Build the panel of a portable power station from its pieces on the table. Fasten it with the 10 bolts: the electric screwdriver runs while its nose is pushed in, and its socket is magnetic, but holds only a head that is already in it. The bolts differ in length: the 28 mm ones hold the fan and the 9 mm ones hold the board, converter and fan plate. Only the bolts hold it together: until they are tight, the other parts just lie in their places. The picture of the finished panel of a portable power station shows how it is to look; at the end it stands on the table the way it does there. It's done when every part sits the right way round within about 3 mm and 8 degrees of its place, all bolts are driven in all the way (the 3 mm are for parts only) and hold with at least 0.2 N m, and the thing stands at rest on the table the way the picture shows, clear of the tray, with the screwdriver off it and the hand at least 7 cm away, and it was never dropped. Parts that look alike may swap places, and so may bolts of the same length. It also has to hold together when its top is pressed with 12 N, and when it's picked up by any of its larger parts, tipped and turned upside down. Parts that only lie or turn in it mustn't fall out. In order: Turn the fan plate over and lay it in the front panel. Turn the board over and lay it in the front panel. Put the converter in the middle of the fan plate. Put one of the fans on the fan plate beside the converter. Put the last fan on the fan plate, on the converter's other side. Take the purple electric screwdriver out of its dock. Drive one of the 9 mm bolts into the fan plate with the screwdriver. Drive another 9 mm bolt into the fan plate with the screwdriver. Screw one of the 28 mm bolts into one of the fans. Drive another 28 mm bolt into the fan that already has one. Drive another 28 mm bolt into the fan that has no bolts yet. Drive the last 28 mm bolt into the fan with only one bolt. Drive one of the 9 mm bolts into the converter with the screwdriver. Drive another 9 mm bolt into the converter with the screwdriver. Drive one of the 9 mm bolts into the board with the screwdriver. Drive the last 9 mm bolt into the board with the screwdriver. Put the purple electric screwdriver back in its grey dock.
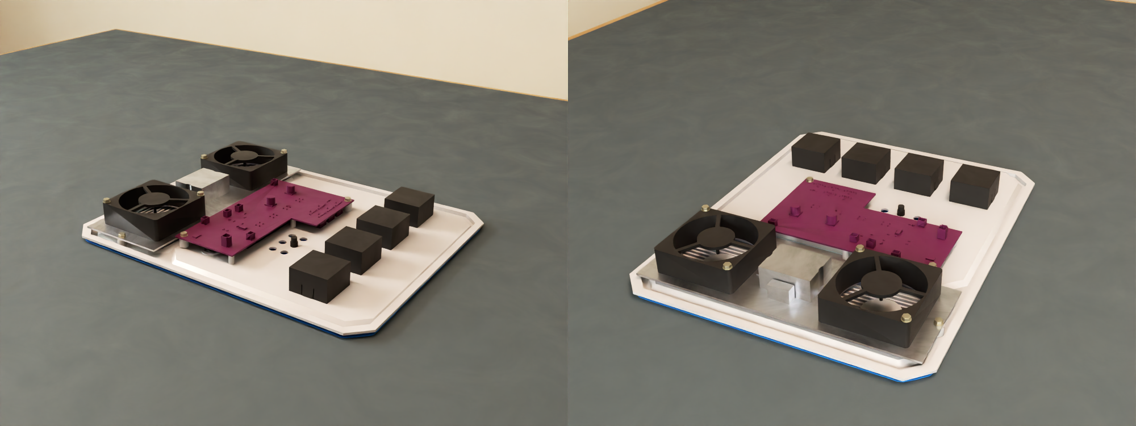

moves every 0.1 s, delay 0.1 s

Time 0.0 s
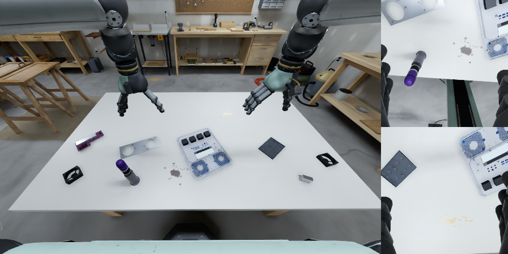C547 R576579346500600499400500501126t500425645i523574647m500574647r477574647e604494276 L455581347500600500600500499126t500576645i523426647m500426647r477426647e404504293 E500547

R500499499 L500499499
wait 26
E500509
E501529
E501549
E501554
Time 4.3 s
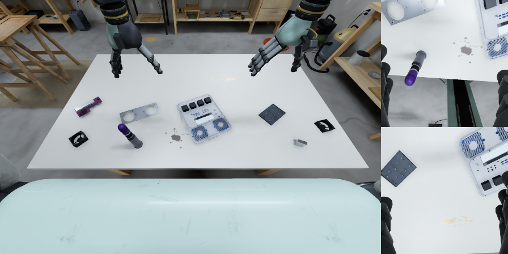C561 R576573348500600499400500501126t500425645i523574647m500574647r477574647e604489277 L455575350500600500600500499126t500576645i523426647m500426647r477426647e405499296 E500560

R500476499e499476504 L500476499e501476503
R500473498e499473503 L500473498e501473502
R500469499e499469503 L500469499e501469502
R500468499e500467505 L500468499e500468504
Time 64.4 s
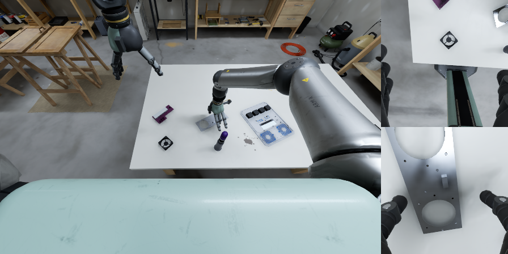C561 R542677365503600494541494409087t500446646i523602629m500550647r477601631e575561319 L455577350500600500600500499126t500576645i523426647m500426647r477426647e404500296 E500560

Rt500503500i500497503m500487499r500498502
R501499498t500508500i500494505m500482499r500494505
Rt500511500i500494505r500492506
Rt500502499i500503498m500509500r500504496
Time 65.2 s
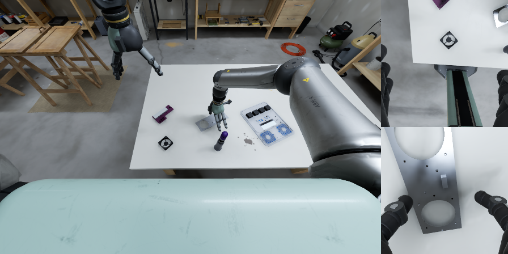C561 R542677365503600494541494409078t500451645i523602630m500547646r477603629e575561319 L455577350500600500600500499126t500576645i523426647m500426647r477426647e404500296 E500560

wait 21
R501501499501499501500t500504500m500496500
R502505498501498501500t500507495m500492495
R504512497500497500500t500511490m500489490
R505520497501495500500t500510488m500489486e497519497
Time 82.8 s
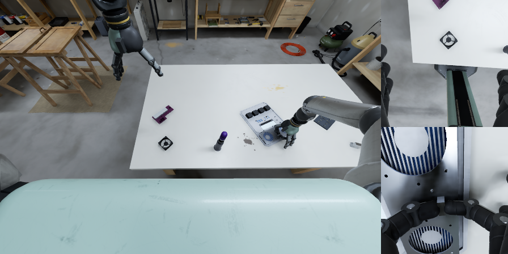C561 R648691337501600495540495409002t500486629i523578645m500506630r477578645e627569286 L455578350500600500600500499126t500576645i523426647m500426647r477426647e404500296 E500560

R500499498
hold
R501498499
R500498500
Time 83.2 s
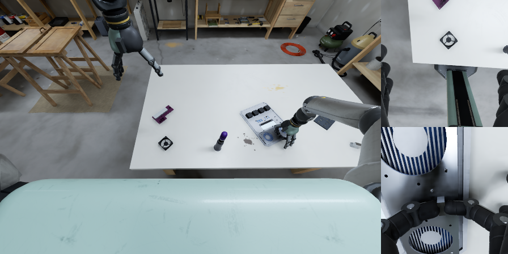C561 R648691337501600495540495409002t500486629i523578645m500506630r477578645e627570286 L455578350500600500600500499126t500576645i523426647m500426647r477426647e404500296 E500560

hold
R498499499
hold
R498499498
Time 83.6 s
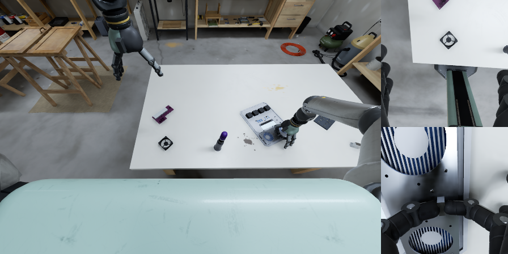C561 R648691337501600495540495409002t500486629i523578645m500506630r477578645e626570286 L455578350500600500600500499126t500576645i523426647m500426647r477426647e404500296 E500560

R500499498
R501499499
R500498500
R499499500
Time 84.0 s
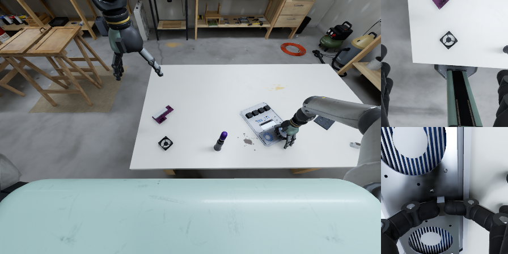C561 R649691337501600495540495409002t500486629i523578645m500506630r477578645e626570286 L455578350500600500600500499126t500576645i523426647m500426647r477426647e404500297 E500560

hold
R498499499
hold
hold
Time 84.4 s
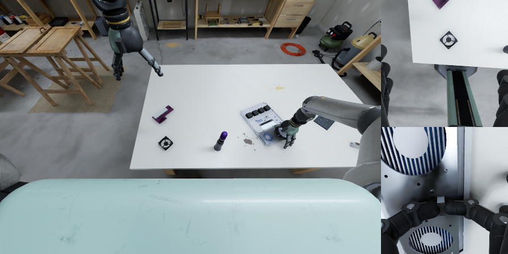C561 R648692337501600496540495409002t500486629i523578645m500506630r477578645e626570286 L455578350500600500600500499126t500576645i523426647m500426647r477426647e404500297 E500560

R499498499
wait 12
Rt500503498m500493496
Rt500501500m500499500
Rt500499500m500501500
hold
R500499498t500499499m500500499
Rt500498499m500501499
Rt500495500i500502499m500505500r500502499
Rt500493500i500513493m500510500r500512494
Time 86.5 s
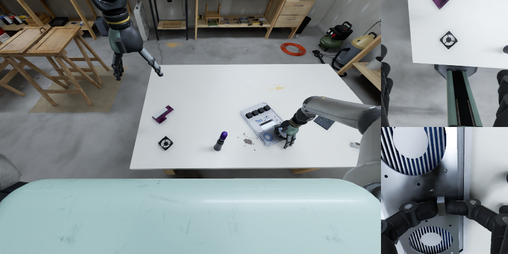C561 R649692337501600496540495409008t500483629i523579645m500509630r477578645e626570286 L455578350500600500600500499126t500576645i523426647m500426647r477426647e404500296 E500560

Rt500495500i500517490m500508500r500514492
Rt500499500i500517489r500517490
Rt500502500i500512491r500514490
Ri500507494r500510493
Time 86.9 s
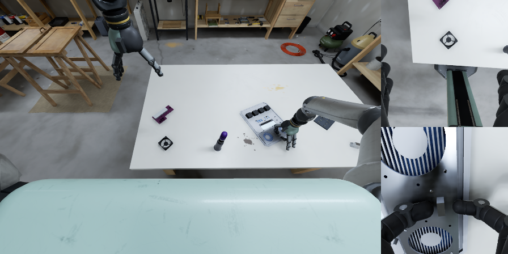C561 R649692337501600496540495409020t500479629i523598634m500517630r477597634e626570286 L455578350500600500600500499126t500576645i523426647m500426647r477426647e404500297 E500560

Ri500504496r500506495
Ri500503497
R499497499t500501500
R499494499
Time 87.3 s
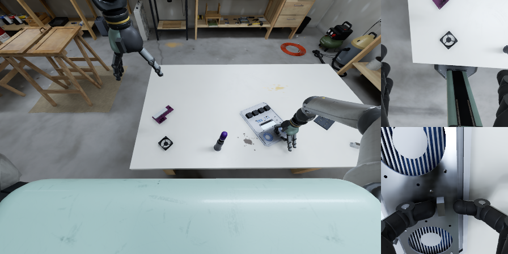C561 R649691337501600496540495409018t500481629i523599633m500517630r477603629e626570286 L455578350500600500600500499126t500576645i523426647m500426647r477426647e404500296 E500560

R499489499
R499485498
R500481498
R499477499i500504496
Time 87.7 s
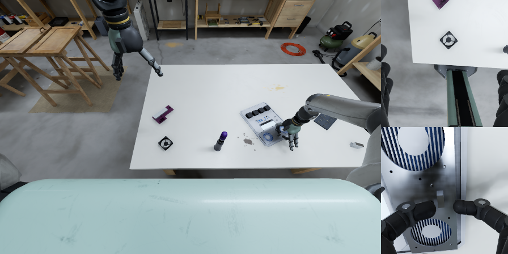C561 R649686337501600496540495409018t500481629i523599632m500517630r477603629e629566284 L455578350500600500600500499126t500576645i523426647m500426647r477426647e404500296 E500560

R499478500
R498483500
R498490499
hold
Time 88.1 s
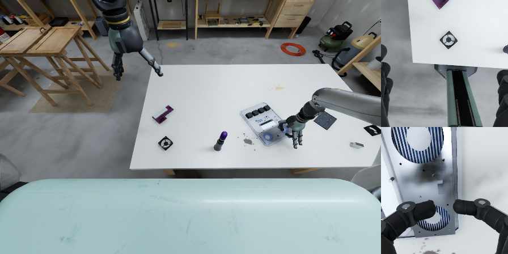C561 R648679337501600496540496409018t500481629i523599632m500517630r477603629e631562282 L455578350500600500600500499126t500576645i523426647m500426647r477426647e404500297 E500560

R499498499
hold
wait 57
L499501498
R499498499 L499504498e503507501
